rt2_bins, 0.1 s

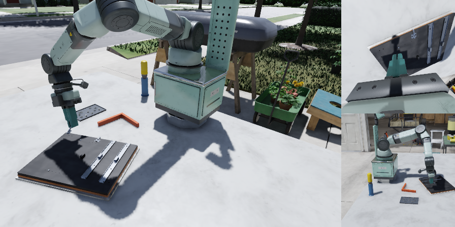R 452 -213 92, 9 30 -95, -29 92 27, 2. Camera 778 489 527, -70 -53 -48, -61 79 3

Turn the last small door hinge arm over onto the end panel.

0 124 122 125 127 107 126 255
